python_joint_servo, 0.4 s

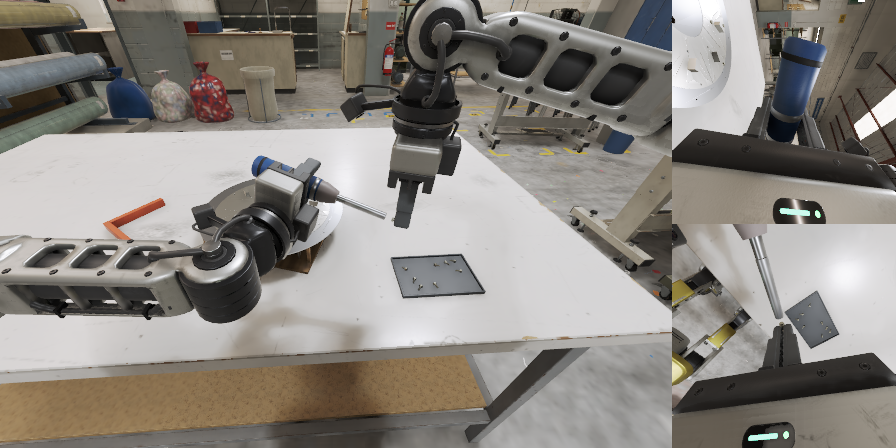R joints 101 35 -81 103 -77 102 1, 416 -120 169, 0 1 -100, 93 -37 0, 2. L joints 78 35 -92 129 -13 -73 -13, 489 9 194, 93 -37 0, -9 -23 97, 34. Torso joints 263. Base. Head -4 38. Camera 126 -6 389, 78 -6 -62, -7 -100 0
right.servo_j([1.769, 0.615, -1.417, 1.793, -1.350, 1.783, 0.024])
right.gripper.move(0.002)
left.servo_j([1.369, 0.603, -1.610, 2.253, -0.233, -1.272, -0.230])
left.gripper.move(0.034)
torso.move(0.263)
base.move(0.000, 0.000, 0.000)
head.move(-0.072, 0.665)

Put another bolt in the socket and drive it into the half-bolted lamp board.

right.servo_j([1.774, 0.582, -1.417, 1.765, -1.349, 1.785, 0.030])
right.gripper.move(0.000)
left.servo_j([1.370, 0.603, -1.609, 2.254, -0.232, -1.273, -0.231])
left.gripper.move(0.000)
